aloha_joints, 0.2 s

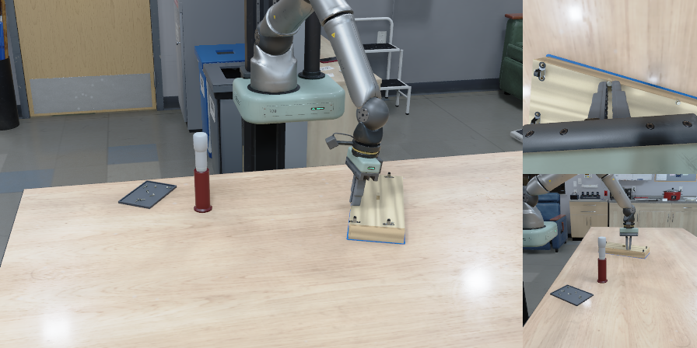R joints -6 54 9 91 -25 39 121, 597 92 55, 1 -14 -99, -100 -1 -1, 6. Torso joints 563. Base. Camera 2040 -420 771, -90 17 -39, 19 98 0
[-0.102, 0.945, 0.163, 1.586, -0.433, 0.682, 2.110, 0.05, 0.563, 0.000, 0.000, 0.000]

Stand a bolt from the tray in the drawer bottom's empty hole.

[-0.106, 0.947, 0.160, 1.585, -0.434, 0.683, 2.113, 0.00, 0.563, 0.000, 0.000, 0.000]
